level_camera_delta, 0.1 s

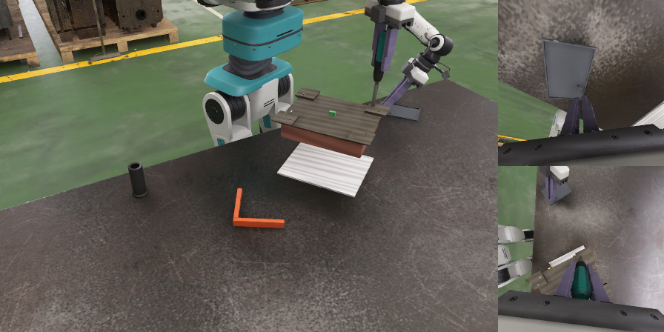R 356 479 1117, 4 100 2, 45 0 -89, 27. L 500 758 1410, -50 86 5, -11 -1 -99, 8. Base. Camera 802, 0 59 81, 100 0 0

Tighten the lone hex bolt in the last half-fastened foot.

R500500500499533500473 L500500500500500500501 B500500500
